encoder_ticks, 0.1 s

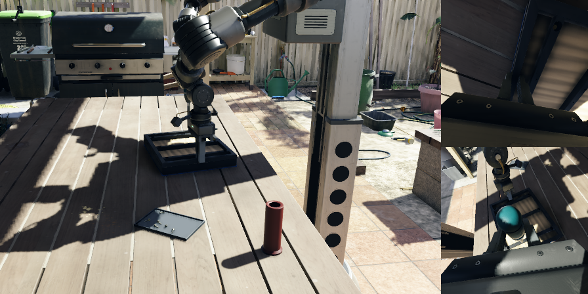R joints 83 43 -121 118 -13 1 -119, 412 -88 230, -1 77 -64, 100 2 1, 36. L joints 66 23 -112 102 -63 -28 2, 383 166 44, 0 0 -100, 25 -97 0, 13. Torso joints 862. Base. Camera 453 1439 543, -10 -93 -34, -99 10 2
2994,2537,666,3394,1897,2057,695,36,2799,2307,770,3209,1334,1732,2065,13,862,0,0,2048

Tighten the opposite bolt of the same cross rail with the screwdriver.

3009,2556,625,3441,1891,2090,624,0,2805,2309,772,3221,1326,1732,2076,0,857,0,0,2048
